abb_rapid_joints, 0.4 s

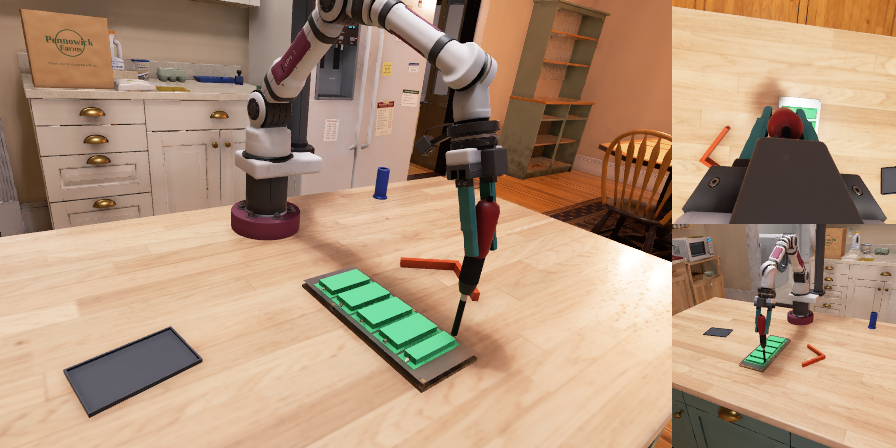R joints -6 39 75 -17 54 -8, 561 55 190, 34 0 -94, 2 -100 0, 34. Camera 863 -447 431, -73 56 -39, 58 81 9
MoveAbsJ [-6.4,39.1,74.7,-16.8,53.9,-7.6], vmax, fine, tool0;
g_MoveTo 34.5;

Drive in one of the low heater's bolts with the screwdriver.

MoveAbsJ [-6.4,39.0,75.7,-16.6,52.8,-7.3], vmax, fine, tool0;
g_MoveTo 0.0;
